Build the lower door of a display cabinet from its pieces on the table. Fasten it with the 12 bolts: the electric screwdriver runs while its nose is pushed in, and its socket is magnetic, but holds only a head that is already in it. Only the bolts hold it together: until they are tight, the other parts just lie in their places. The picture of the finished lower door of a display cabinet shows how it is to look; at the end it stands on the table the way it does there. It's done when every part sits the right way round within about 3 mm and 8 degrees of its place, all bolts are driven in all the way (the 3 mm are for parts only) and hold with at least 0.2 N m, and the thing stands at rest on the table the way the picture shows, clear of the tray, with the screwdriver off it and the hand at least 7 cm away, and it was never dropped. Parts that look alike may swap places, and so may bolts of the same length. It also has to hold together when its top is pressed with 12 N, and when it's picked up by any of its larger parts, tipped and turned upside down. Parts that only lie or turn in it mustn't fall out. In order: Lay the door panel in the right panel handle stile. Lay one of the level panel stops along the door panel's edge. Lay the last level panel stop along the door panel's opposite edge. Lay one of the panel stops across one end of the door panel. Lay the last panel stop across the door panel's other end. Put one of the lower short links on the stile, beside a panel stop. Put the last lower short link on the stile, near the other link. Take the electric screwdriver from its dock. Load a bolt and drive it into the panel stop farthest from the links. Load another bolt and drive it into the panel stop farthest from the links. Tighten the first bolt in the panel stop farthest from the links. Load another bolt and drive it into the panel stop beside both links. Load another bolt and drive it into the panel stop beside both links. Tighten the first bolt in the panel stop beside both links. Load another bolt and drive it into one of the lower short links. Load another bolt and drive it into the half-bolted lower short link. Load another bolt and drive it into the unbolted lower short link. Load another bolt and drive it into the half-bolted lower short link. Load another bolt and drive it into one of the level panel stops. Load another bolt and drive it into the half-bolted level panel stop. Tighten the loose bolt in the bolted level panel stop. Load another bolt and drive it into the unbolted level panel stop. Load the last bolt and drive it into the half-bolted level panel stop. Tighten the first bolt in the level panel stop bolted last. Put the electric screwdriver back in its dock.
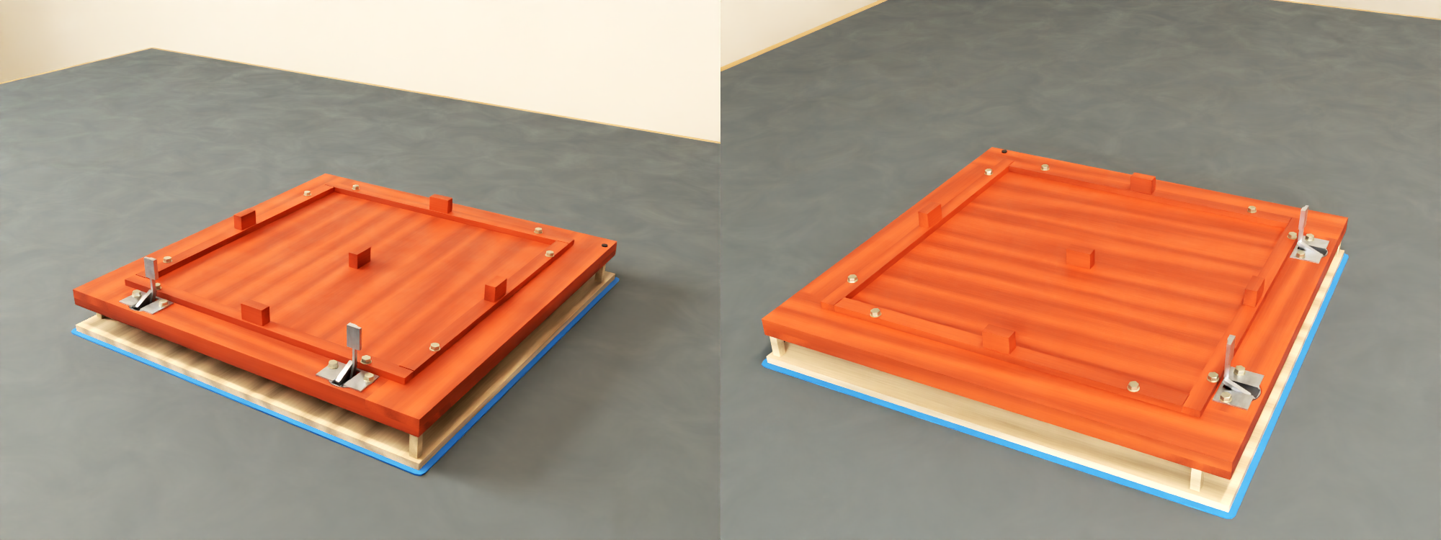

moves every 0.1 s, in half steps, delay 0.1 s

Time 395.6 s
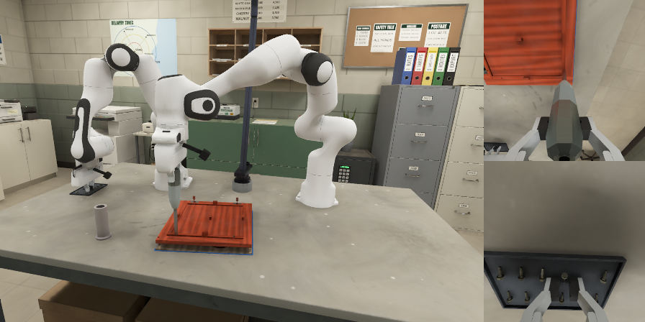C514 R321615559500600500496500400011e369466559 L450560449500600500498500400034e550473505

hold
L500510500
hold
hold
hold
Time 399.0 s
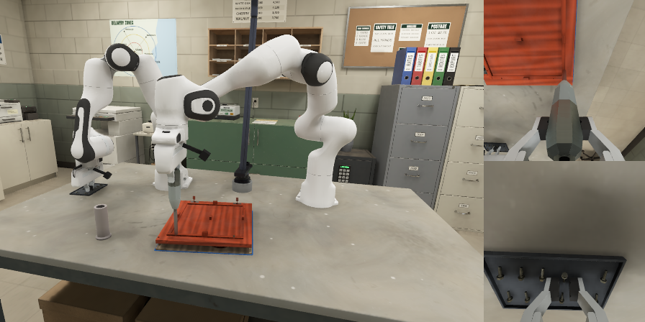C514 R321615559500600500496500400011e369466559 L450560449500600500498500400034e550473505

hold
hold
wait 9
R500500500500500500489 L500506502
L500502502
R498498500 L502492500
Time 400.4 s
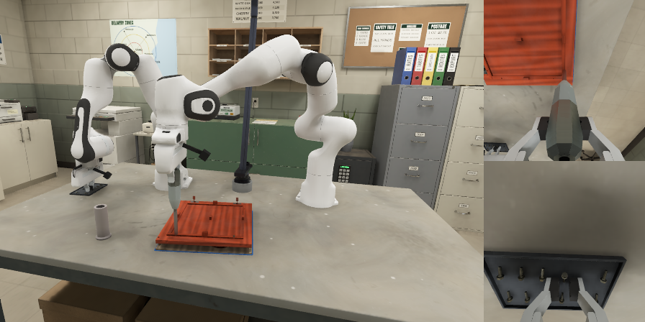C514 R321615559500600500496500400011e369466559 L450560449500600500498500400034e550473505

R498492500 L502482500
R502482498500500498500 L512468501
R507470491499500494500 L526448499
R516456480497500486500 L546446497
R529446467496502476500 L568452497
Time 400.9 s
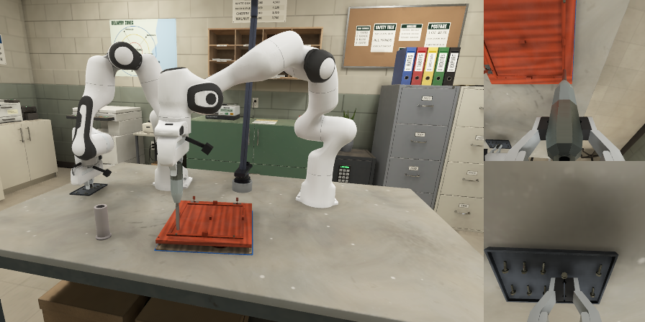C514 R321612559502600500496500400002e373463560 L453554449499600500498500400034e553470508

R542438454495504466500 L584460498
R553434442492504459500 L594472499
R560432436491504453500 L598490498
R565436429491504451500 L602504498
R567440425491504451500 L596516496
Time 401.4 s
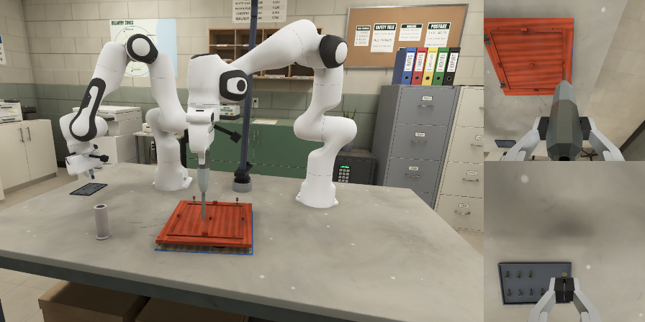C514 R333596546531595494492496400002e387455571 L475546448499600500498500400034e565459520

R565442425491504449500 L584526498
R565444423491504449500 L564532498
R566446421493504448500 L544534498
R568448421493504448500 L522526500
R566450421491504449500 L510516499
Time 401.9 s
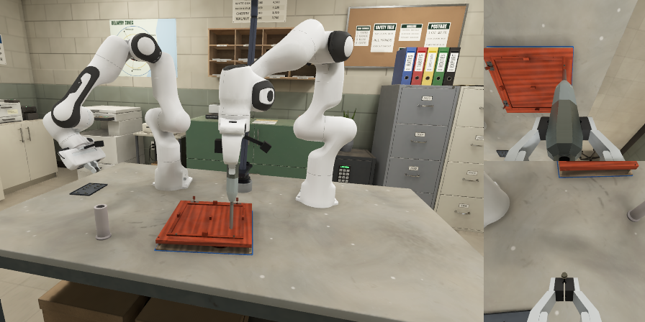C514 R351581526568572487486495401002e389455569 L494553448499600500498500400034e570455528

R566452421491504451500 L502506500
R568454421493504450500
R568456419493502448500
R568458419493502448500 L500498500
R565464423493502450500
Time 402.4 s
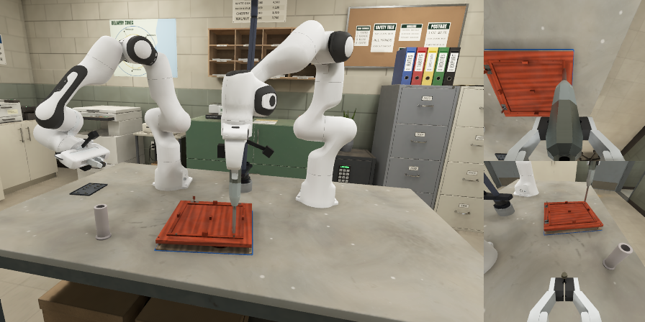C514 R369568506592536482482497402002e385459559 L496556448499600500498500400034e570455527

R558468432494504456500
R545478445497504466500
R530484461498502476500
R518492476497502486500
R507498489497502494500
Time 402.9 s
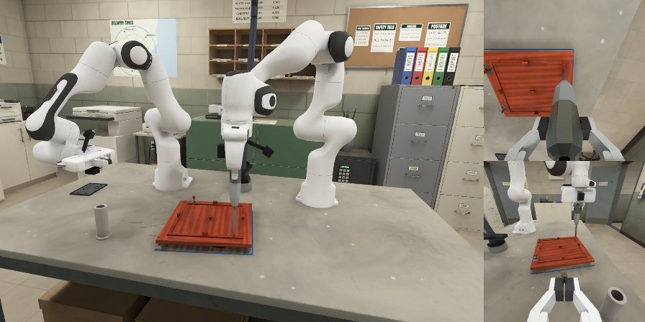C514 R382561491598503481481500402002e382464549 L496556448499600500498500400034e570455527

R500502498500502498500
hold
R500500500
hold
hold
hold
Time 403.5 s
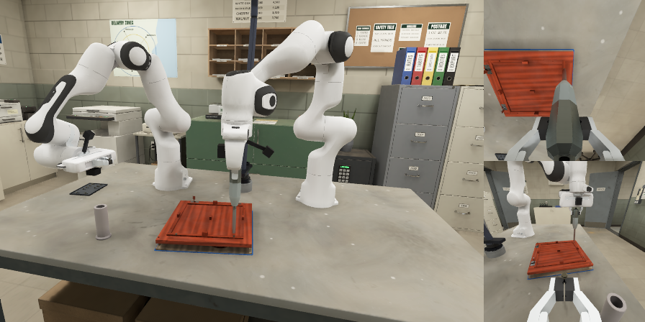C514 R383560489598500480480500402002e381465548 L496556448499600500498500400034e570455527

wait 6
L500500500
L500506500
L500508500
L500506500
L500504500
L500506500
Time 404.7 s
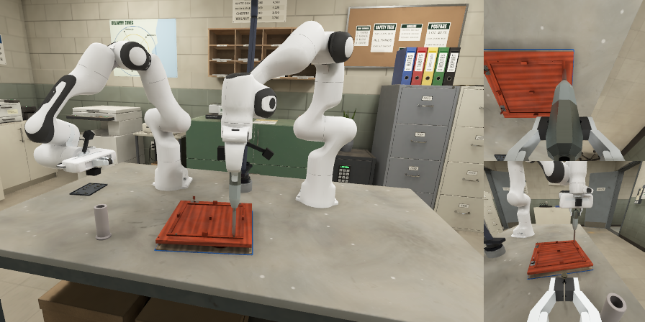C514 R383560489598500480480500402002e381465548 L496558448499600500498500400034e570456526

L500508500
L500506500
L500510502
L502510502
hold
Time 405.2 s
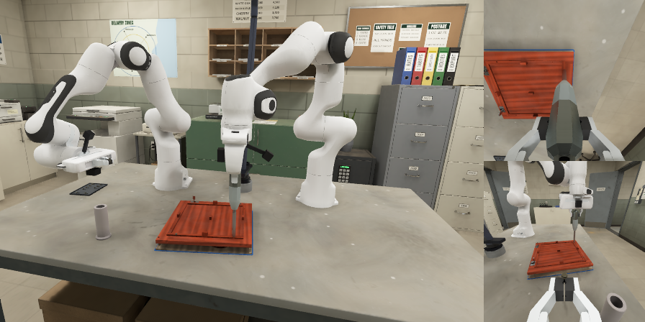C514 R383560489598500480480500402002e381465548 L495559448500600500498500400034e570456525

L502508500
L500508500
hold
hold
hold
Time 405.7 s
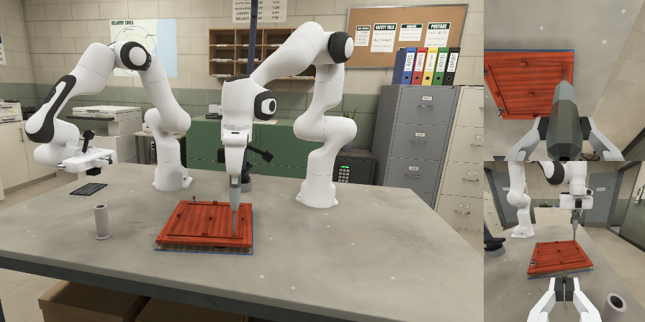C514 R383560489598500480480500402002e381465548 L496559448500600500498500400034e570456525

hold
hold
hold
hold
hold
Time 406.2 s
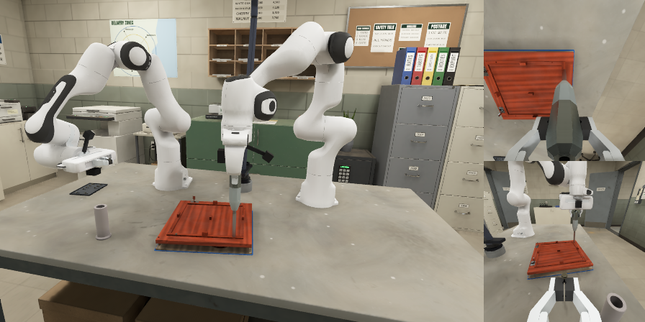C514 R383560489598500480480500402002e381465548 L496560448500600500498500400034e570456525

hold
hold
L500508502
L500510502
hold
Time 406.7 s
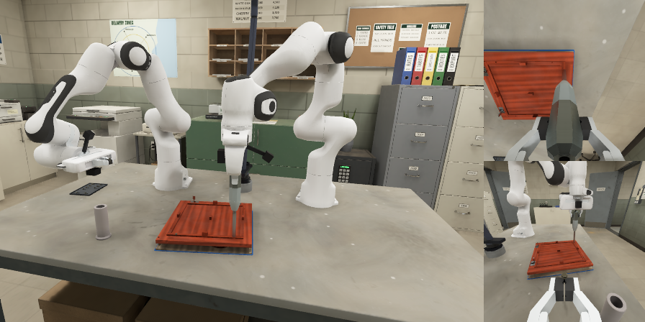C514 R383560489598500480480500402002e381465548 L496560448500600500498500400034e570456525

hold
L500508500
hold
hold
hold
